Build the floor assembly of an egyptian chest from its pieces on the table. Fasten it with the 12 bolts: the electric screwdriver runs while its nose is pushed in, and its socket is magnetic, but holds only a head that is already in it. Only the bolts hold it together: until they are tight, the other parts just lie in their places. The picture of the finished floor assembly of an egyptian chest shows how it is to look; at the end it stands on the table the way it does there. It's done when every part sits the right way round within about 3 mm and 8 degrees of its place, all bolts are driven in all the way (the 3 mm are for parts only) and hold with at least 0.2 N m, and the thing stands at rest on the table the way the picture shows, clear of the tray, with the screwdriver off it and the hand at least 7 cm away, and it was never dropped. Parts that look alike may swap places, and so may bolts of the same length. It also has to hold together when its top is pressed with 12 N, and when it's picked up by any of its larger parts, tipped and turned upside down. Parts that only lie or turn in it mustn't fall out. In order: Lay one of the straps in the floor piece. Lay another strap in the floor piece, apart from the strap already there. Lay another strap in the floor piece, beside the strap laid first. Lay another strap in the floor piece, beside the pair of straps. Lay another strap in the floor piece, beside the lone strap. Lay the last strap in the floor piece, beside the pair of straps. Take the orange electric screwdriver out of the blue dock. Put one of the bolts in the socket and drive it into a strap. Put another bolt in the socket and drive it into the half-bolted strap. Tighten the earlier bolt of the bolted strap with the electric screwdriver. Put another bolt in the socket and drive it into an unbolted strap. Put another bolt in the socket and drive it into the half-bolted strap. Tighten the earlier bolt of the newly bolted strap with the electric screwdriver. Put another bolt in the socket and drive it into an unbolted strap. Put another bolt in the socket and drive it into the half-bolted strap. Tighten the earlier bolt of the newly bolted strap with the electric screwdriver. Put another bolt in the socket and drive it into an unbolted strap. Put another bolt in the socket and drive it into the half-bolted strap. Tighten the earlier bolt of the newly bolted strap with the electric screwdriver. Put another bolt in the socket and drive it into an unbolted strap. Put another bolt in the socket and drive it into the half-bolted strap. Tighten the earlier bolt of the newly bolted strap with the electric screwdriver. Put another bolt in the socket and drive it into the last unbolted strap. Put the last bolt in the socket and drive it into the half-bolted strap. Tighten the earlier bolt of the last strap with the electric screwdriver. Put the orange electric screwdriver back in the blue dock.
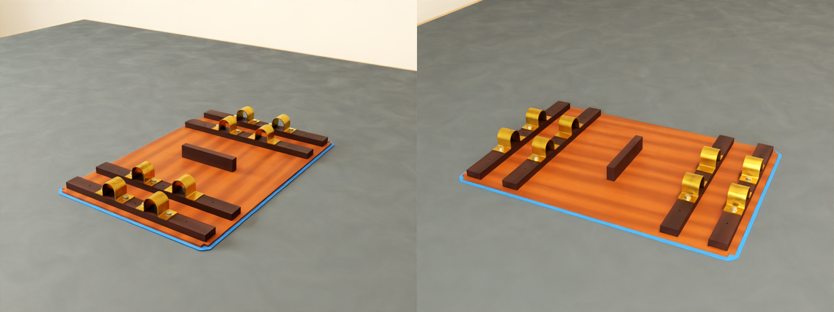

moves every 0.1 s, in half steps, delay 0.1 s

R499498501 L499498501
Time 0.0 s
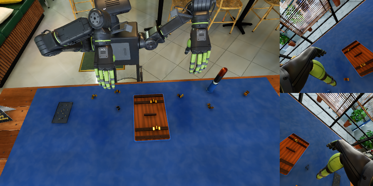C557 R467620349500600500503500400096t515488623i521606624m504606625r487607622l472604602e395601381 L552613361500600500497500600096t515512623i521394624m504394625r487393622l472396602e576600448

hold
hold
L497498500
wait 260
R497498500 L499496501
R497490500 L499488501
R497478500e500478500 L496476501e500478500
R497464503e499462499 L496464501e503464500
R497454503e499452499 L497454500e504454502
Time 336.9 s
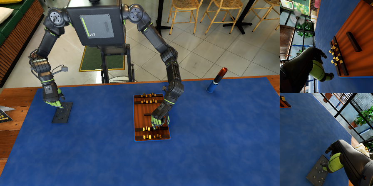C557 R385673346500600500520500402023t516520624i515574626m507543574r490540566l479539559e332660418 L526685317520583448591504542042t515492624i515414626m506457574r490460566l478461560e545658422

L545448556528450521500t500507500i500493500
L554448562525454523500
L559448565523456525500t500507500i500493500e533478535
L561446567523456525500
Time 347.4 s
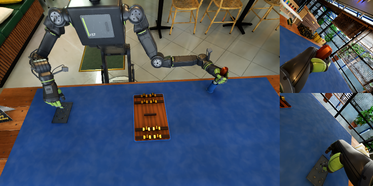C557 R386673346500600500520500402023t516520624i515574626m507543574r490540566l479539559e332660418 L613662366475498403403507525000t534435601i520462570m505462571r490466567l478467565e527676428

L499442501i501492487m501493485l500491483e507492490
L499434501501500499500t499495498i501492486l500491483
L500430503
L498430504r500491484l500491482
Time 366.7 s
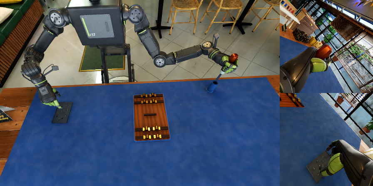C557 R376678351505599510542507410040t516509619i515584619m507543574r490540566l479539559e324656426 L613639366475498403404508525000t535435602i520463569m505464569r491468565l478470563e532672426

R431534532519452488500t501511491i501490492
R446526527516460490500t501511497i501490498
R460516519511472495500t500510499i501488500
R476510512507482496500t500509499i501488500
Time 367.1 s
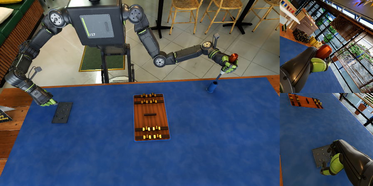C557 R363685358507597525569513429019t517523607i517570608m507543575r490540566l479539559e318651431 L613639366475498403404508525000t535435602i520463569m505464569r491468565l478470563e532672426

R488504508i500495500
R496500504501498501500t501504500i501495500
R497498503t501505500 Lm500491487
Rt500498499i501495498m500500499r500500499 Lt499493495
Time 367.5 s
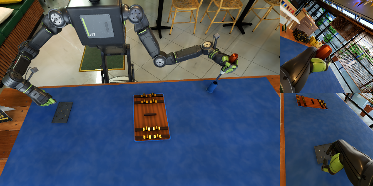C557 R361686359506596527573514434007t517531607i518561608m507543574r490540566l479539559e318650431 L613639366475498403403508525000t535435602i520463569m505464569r491468565l478470563e532672426

Rt501507496i502488494m500500497r500500497l500500498 Lr499489485
Rt502515491i504482489
Rt502517492i503485491m500500497r500500497l501500497
Rt499494503i498509505m500500499r499500500l501500500
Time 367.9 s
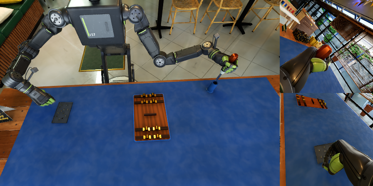C557 R361686359506596527573514434000t519538602i520550603m507543572r490540564l479539558e318650431 L613639366475498403403508525000t535435602i520463569m505464569r491468565l478470563e532672426

Rt499497503i498509505m499500502r500500502l500500502
Rr500500502l500500502
Rt499499502m500500502r500500502l500500502 Lt498493495
Rt500499501m500500502
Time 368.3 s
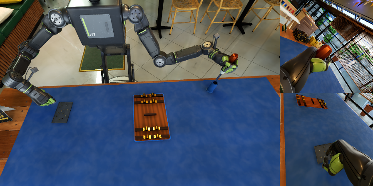C557 R361686359506596527573514434001t517535606i518559608m506543573r490540565l479539559e318650431 L613639366475498403403507525000t535435602i520463569m505464569r491468565l478470563e532672426

Rm500500501
hold
Lm501491486
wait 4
Lm500491487
hold
hold
hold
Lt498494496
Lm499491487
hold
hold
Lt499494496
hold
hold
Ll500490482
Lr500489485
hold
Lm500491486
Lt498494497
R499502501t500492500i499508500
R500508500t498482501i497520500
R501516499t498480510i497527514 Ll499490482
R503522497t498479516i497522517
